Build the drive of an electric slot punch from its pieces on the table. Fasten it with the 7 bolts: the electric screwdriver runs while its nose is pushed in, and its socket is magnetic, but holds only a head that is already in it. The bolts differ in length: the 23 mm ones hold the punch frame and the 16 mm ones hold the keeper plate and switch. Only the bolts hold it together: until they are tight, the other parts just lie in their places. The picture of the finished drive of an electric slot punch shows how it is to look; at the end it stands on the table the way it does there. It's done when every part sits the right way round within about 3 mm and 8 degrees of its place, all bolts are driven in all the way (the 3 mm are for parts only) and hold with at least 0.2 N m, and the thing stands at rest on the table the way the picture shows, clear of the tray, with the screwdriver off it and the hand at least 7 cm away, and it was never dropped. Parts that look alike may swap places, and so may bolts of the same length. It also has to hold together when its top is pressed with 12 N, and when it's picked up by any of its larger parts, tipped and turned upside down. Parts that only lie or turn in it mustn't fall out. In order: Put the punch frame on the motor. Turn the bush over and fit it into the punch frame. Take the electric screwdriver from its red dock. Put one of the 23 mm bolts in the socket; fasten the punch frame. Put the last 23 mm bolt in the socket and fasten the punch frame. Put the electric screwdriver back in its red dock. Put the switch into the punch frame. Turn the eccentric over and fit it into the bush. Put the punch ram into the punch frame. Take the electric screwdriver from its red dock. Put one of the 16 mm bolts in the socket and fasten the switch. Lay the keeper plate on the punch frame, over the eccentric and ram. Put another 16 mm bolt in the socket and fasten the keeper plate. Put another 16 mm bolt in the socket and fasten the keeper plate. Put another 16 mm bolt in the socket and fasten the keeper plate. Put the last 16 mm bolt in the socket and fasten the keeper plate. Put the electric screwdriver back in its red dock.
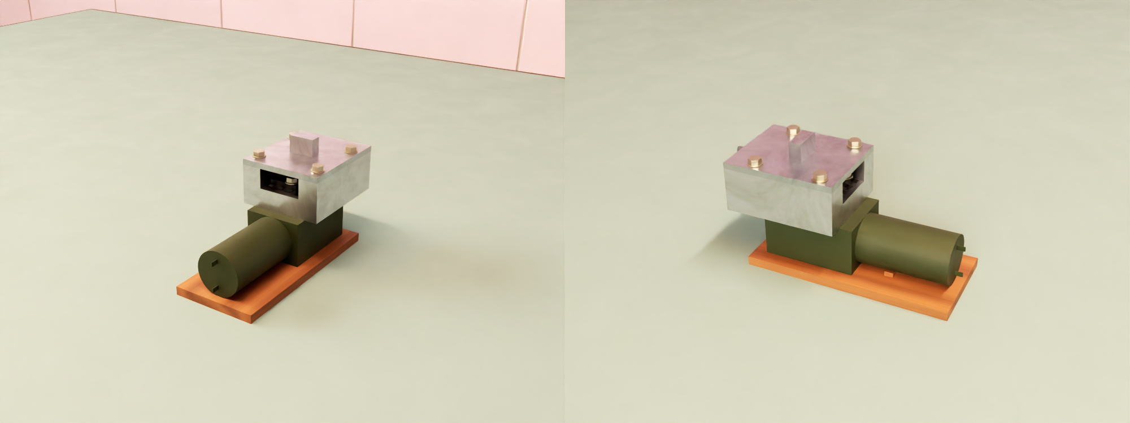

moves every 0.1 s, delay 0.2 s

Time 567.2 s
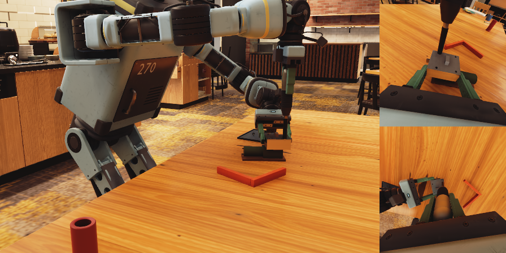C514 R569540519499600499504499400032e501493486 L565580528495547412400499505070e556547653

R500506500
hold
hold
hold
hold
Re508586530
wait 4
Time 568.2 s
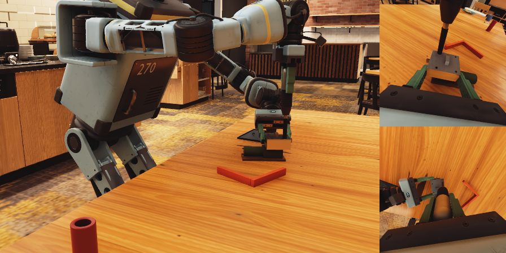C514 R569540521498600495508495400032e503505491 L565580528495547412400499505070e556547653

R500506500
hold
hold
hold
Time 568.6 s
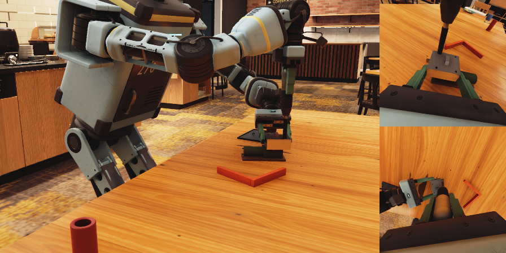C514 R569540519499600499504499400032e503514494 L565580528495547412400499505070e556547653

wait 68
R500505501
R500504501e500499497
R500500501
R500495501e500493497
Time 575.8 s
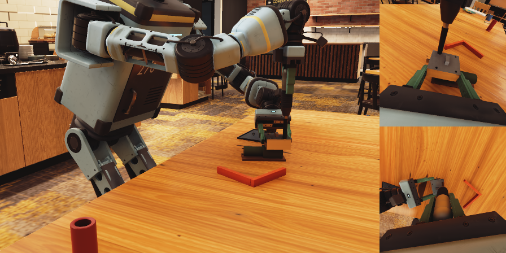C514 R569540519499600499504499400032e503513493 L565580528495547412400499505070e556548653

R500488501e500486496
R500480502e501479496 L500500500500500500520
R498472508e502473498 L500499501
R497471516e503471502 L499499503
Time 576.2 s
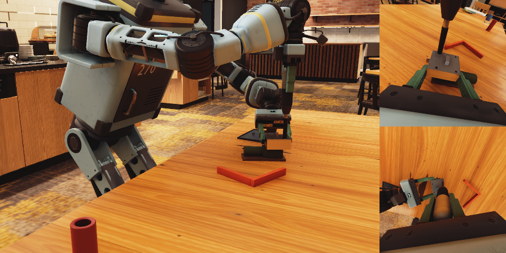C514 R569537519499600499504499400032e503508492 L565580528495547412400499506070e556547653

R497469528e505467508 L499498508
R496469537e505464513 L499495514
R494473536e503465514 L501491524502501498500
R494478530e501470512 L502489534505503495460
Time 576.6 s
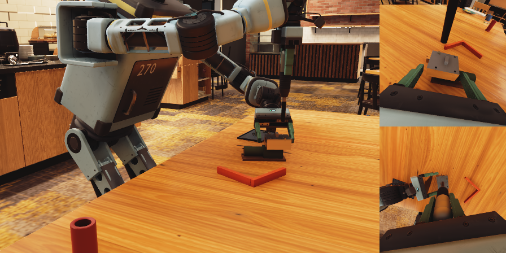C514 R568524528499600500504500400032e505494495 L565579531495547412400499505090e556547657

R496485520e500478509 L504495542513508489460
R498493510 L504503548521513482460
R500493504 L507501550525518479460
Re500498500 L504507553528521480461
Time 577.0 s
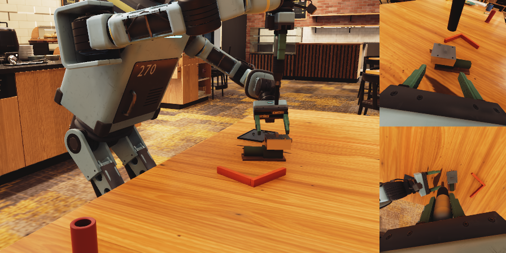C514 R566516540499600499504499400032e506484499 L567575547495559420402511514064e558535668

L506503555528523482500e507471512
L507502558528524484500
L508501557528526487500
R500502500 L504506555528526490500
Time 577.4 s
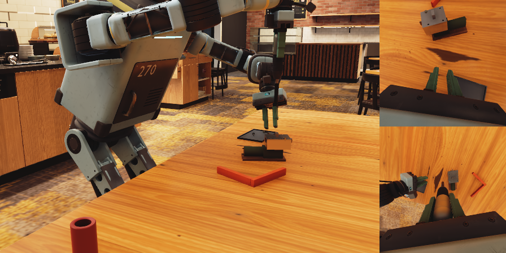C514 R566516540499600500504500400032e506483499 L569577567496584447415525547018e561526673

L506502550525524493500
L507500544522521496500
L506499531516515498500
L504500517509509499500
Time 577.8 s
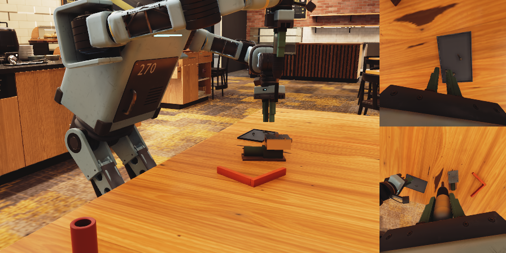C514 R566515541499600500504500400032e506482499 L572578594499599488447510584018e562517677

L502501507505504500500
L500501502502501500500
hold
hold
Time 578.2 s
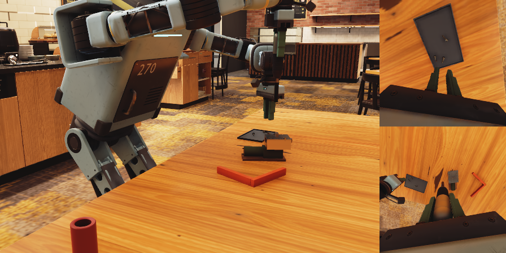C514 R566515541499600500504500400032e506482499 L574578600499600500457499590018e562517676

hold
hold
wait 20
L500500500500500500494
L500502500501500498500
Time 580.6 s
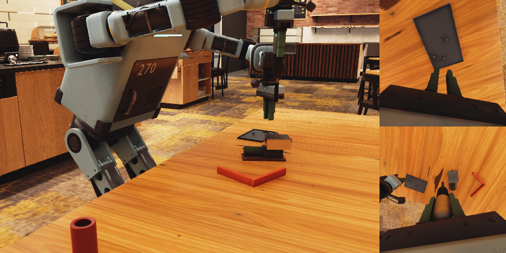C514 R566515541499600500504500400032e506482499 L574578600500600500457500590018e562517676

L500504499502500496500e502499497
L499510498504500492500
L498516498506500488500
L497519498507500486500
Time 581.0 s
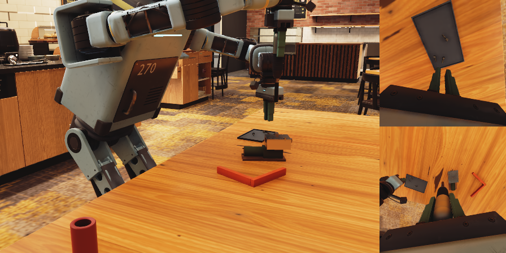C514 R566515541499600500504500400032e506482499 L574580600507600503457500590012e563517674

L497518497507500485500
L497515497505500489500
L498511499
L499507501
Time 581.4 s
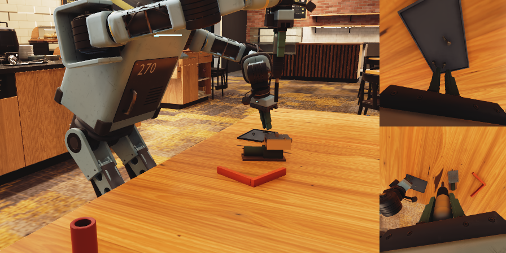C514 R566515541499600500504500400032e506482499 L573588599526596513457500590012e564523668

L499504500
hold
hold
L500500500500500500488
